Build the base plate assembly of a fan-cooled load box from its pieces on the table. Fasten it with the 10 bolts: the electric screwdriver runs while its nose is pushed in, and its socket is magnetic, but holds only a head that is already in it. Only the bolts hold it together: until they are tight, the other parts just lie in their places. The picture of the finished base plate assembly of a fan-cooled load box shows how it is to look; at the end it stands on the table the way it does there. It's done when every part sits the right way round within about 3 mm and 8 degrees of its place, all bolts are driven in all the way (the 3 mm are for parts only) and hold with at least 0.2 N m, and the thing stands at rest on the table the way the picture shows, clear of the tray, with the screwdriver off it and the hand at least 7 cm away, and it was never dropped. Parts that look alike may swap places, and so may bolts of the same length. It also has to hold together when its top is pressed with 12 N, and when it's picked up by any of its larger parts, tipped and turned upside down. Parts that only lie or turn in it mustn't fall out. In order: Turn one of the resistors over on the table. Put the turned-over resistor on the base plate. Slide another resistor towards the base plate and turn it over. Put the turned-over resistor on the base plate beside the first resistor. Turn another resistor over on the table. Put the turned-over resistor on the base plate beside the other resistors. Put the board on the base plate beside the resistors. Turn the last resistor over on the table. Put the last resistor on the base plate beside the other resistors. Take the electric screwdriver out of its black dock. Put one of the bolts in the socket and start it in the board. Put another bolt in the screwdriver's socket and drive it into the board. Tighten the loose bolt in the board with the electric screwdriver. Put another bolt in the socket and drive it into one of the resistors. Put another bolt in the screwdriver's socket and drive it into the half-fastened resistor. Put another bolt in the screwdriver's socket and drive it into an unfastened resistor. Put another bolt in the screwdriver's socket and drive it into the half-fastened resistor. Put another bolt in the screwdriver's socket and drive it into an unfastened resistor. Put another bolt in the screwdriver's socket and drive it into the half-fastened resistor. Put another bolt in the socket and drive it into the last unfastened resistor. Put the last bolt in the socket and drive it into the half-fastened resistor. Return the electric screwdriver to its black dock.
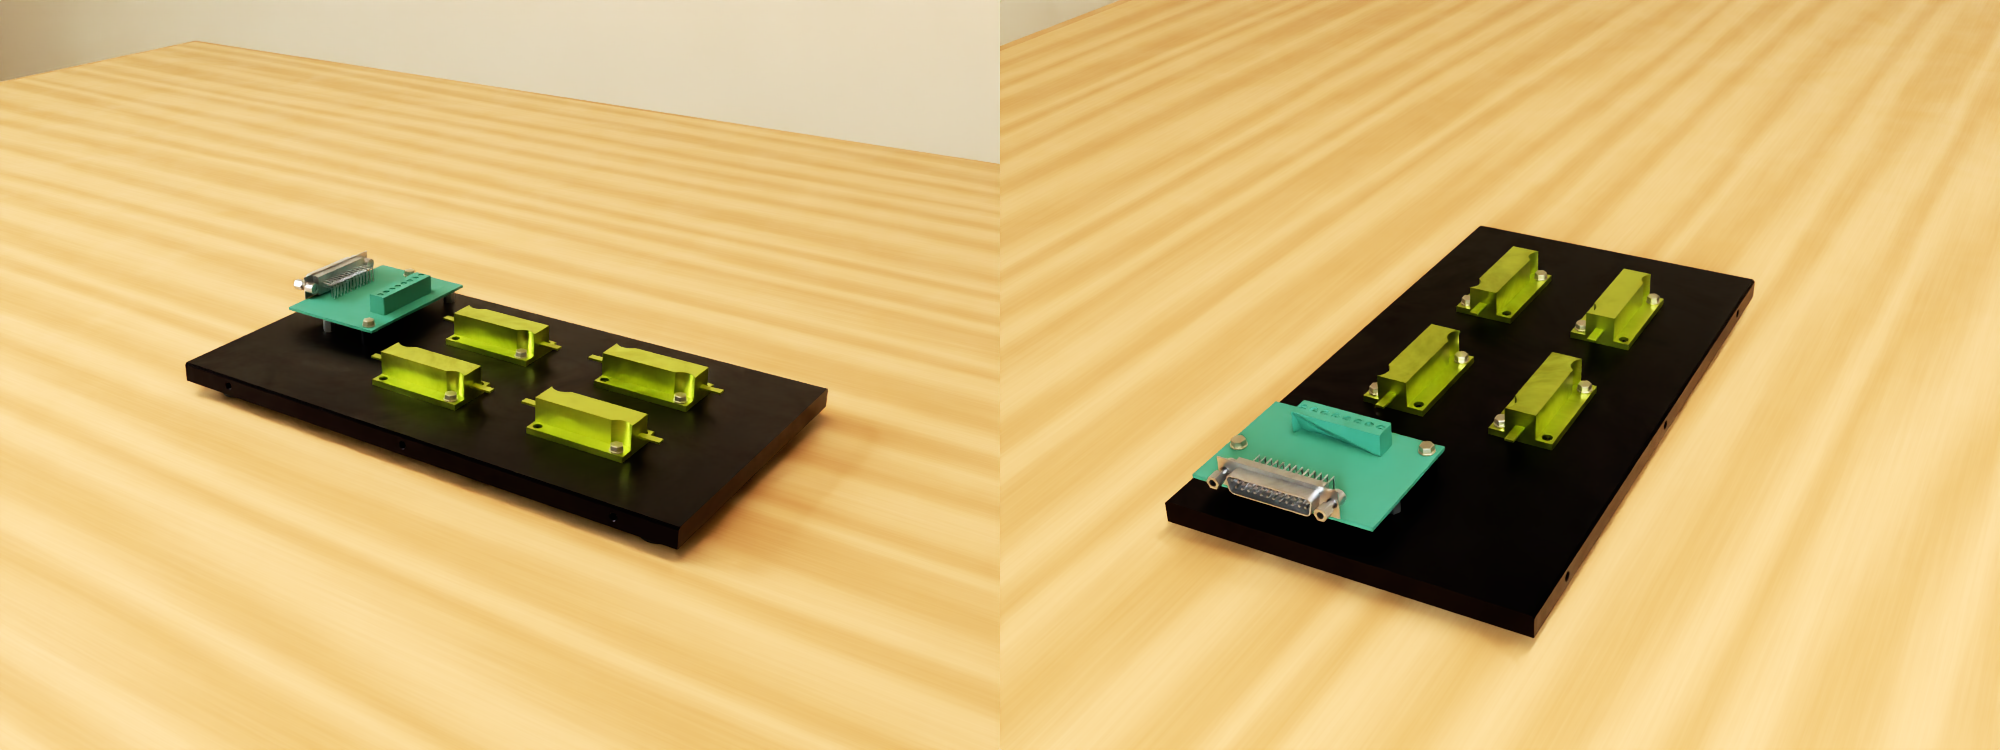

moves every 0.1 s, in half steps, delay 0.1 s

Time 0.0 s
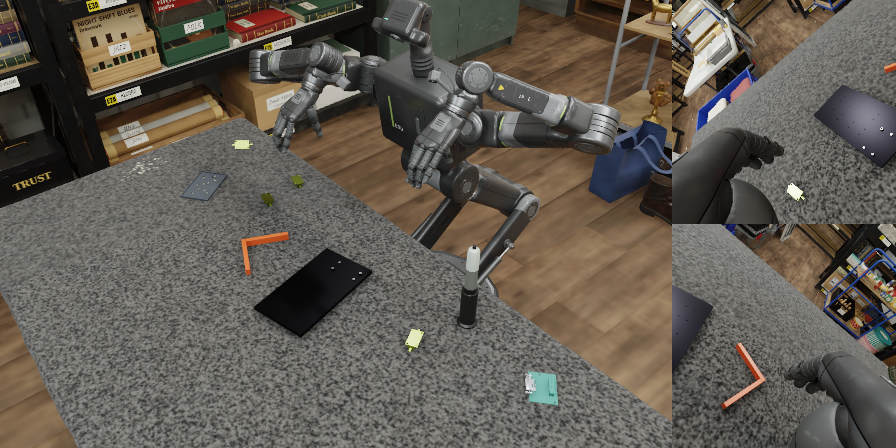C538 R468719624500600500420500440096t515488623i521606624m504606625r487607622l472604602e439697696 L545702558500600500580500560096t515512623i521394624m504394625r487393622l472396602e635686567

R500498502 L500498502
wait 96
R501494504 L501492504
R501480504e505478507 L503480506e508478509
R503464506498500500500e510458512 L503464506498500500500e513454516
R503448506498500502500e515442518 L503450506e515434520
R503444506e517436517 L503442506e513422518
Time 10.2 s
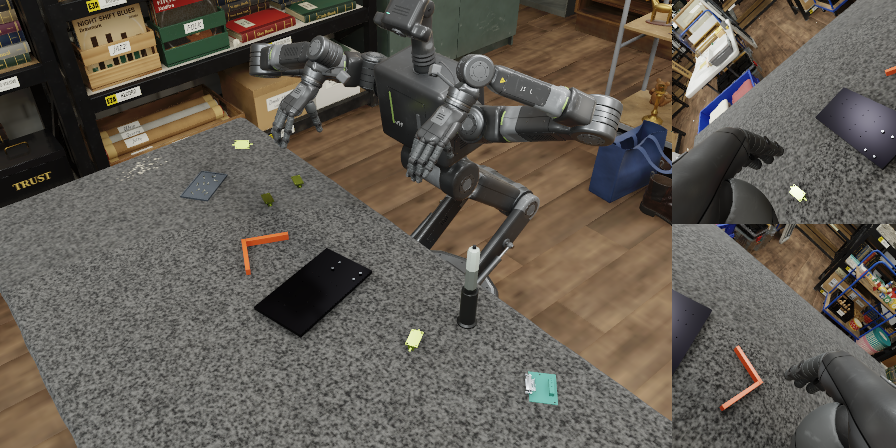C538 R468714624499600499420499440096t515488623i521606624m504606625r487607622l472604602e440693698 L545697558500600500580500560096t515512623i521394624m504394625r487393622l472396602e637682569

R500436502e519426519 L501434504500500502500e513412518
R498432502e517424519 L498430502e513406516
R498432502e517424517 L498432500500500500500e512404512
R496436503e514428514 L498434500e509406507
R496444501e512436510 L498442500e510416498
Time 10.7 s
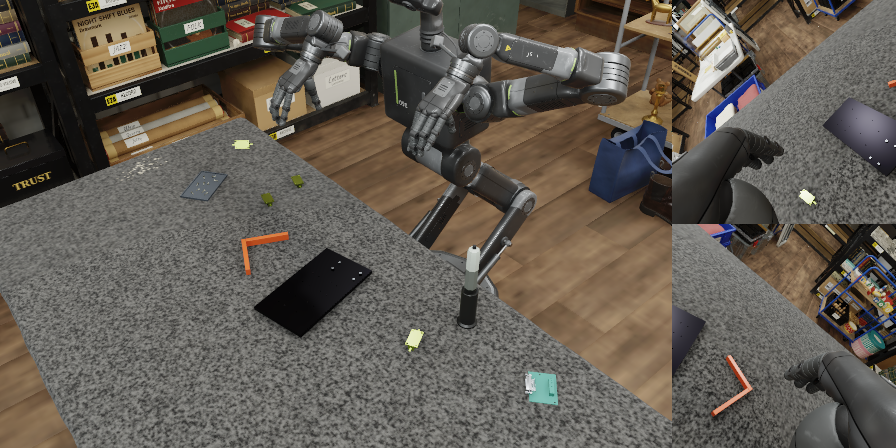C538 R468697625499600500420499440096t515488623i521606624m504606625r487607622l472604602e445675702 L545680558500600500580500560096t515512623i521394624m504394625r487393622l472396602e639660575

R496454501500500498500e507448507 L496452501e509426494
R498466500e503462504 L496466501500500500500e508440488
R498482500 L496482501e506460487
L498494500
hold
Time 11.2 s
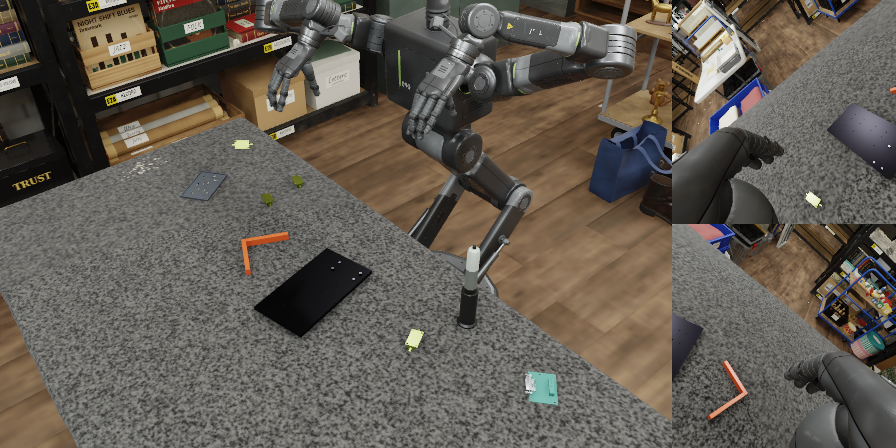C538 R468688624500600500420499440096t515488623i521606624m504606625r487607622l472604602e447663704 L545671558500600500580500560096t515512623i521394624m504394625r487393622l472396602e639646577

R498502502
hold
hold
hold
hold
hold
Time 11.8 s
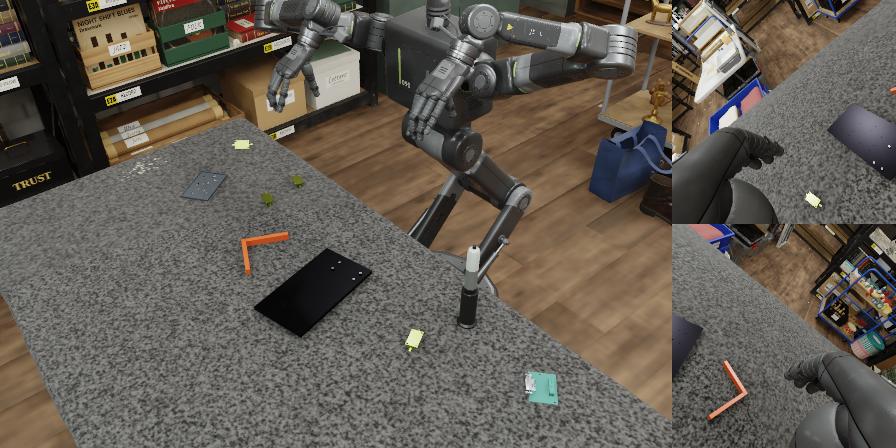C538 R468689624500600500420499440096t515488623i521606624m504606625r487607622l472604602e447662705 L545672558500600500580500560096t515512623i521394624m504394625r487393622l472396602e640646576

hold
hold
hold
hold
hold
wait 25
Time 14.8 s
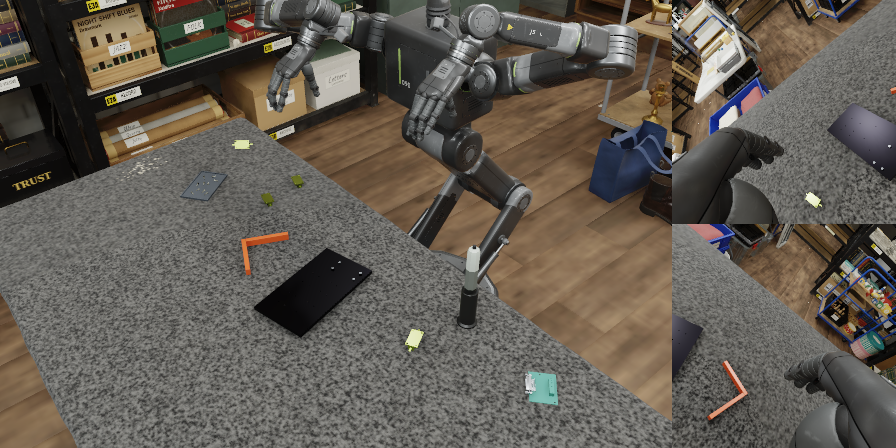C538 R468689624500600500420499440096t515488623i521606624m504606625r487607622l472604602e447662705 L545672558500600500580500560096t515512623i521394624m504394625r487393622l472396602e640646576

hold
hold
hold
hold
hold
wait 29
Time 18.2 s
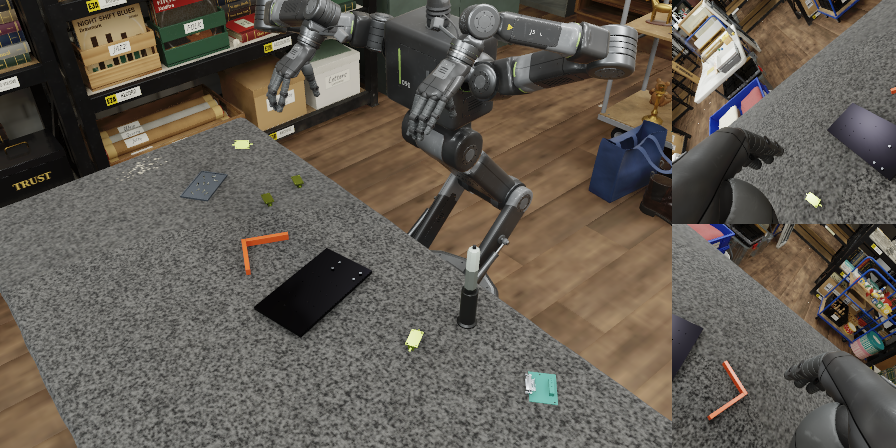C538 R468689624500600500420499440096t515488623i521606624m504606625r487607622l472604602e447662705 L545672558500600500580500560096t515512623i521394624m504394625r487393622l472396602e640646576

hold
hold
hold
hold
hold
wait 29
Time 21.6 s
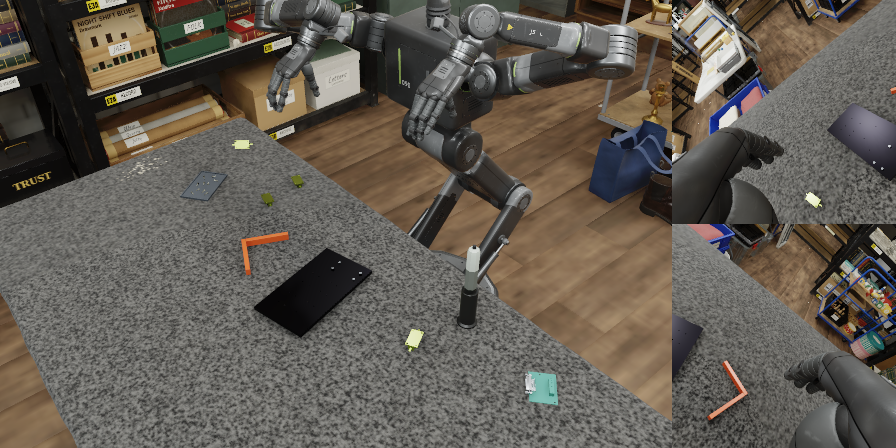C538 R468689624500600500420499440096t515488623i521606624m504606625r487607622l472604602e447662705 L545672558500600500580500560096t515512623i521394624m504394625r487393622l472396602e640646576

hold
hold
hold
hold
hold
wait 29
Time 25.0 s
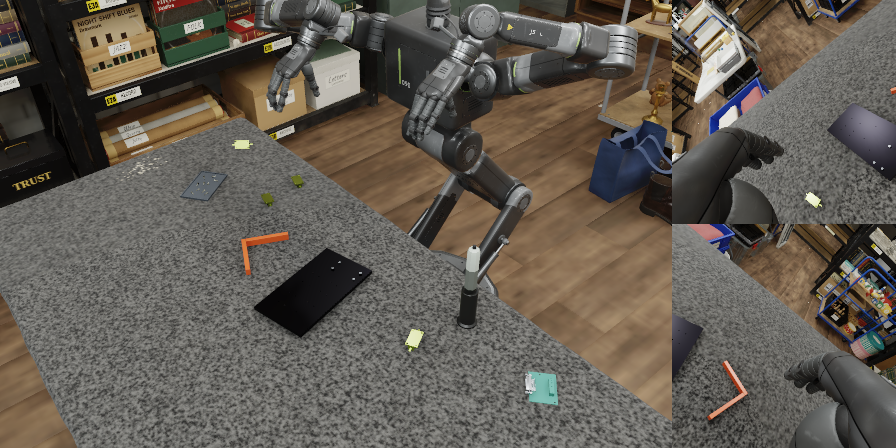C538 R468689624500600500420499440096t515488623i521606624m504606625r487607622l472604602e447662705 L545672558500600500580500560096t515512623i521394624m504394625r487393622l472396602e640646576

hold
hold
hold
hold
hold
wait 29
